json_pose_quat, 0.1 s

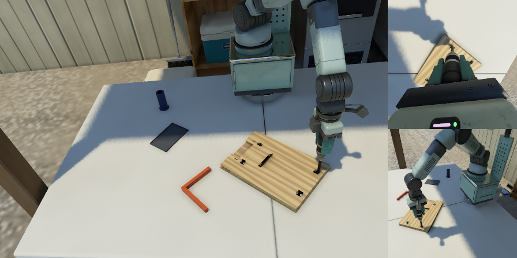R 510 161 914, 0 0 -100, 98 18 0, 36. Camera 1205 -51 1654, -72 -19 -67, -10 98 -16
{"arm": {"position": [0.510, 0.161, 0.914], "rotation": [0.001, -0.639, -0.769, 0.001], "gripper": 0.036}}

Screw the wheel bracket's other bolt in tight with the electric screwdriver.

{"arm": {"position": [0.510, 0.162, 0.911], "rotation": [0.001, -0.640, -0.768, 0.000], "gripper": 0.000}}
